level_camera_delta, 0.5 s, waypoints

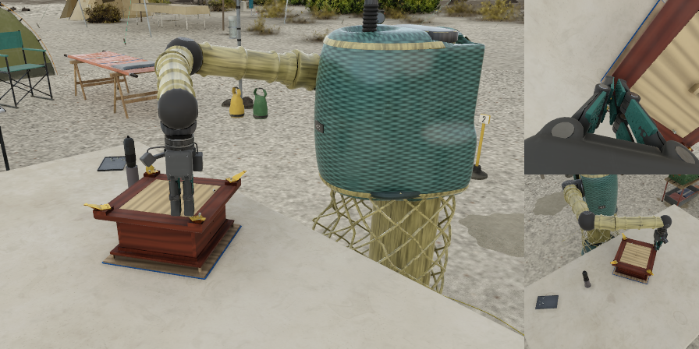R -188 480 1001, -3 100 0, -6 -1 100, 6. Base. Camera 661, 0 37 93, 100 1 0

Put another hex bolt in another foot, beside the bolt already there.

R502503500500500500494 B500500500
